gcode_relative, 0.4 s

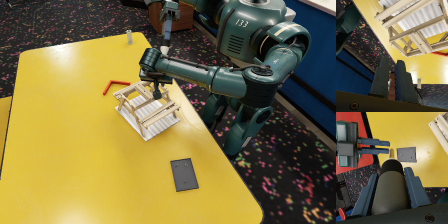R 372 -59 473, 35 60 -72, -5 -76 -65, 36. L 441 59 359, -29 -50 -82, 85 -52 2, 10. Base. Camera 667 712 885, -26 -66 -70, -93 37 0

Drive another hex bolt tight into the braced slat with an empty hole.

T1 G91 G1 X-14.4 Y-13.0 Z-35.8 A-10.4 B5.9 C-0.5 S0.0
T2 G91 G1 X0.7 Y32.1 Z-42.8 A-0.7 B-13.4 C-19.3 S9.9
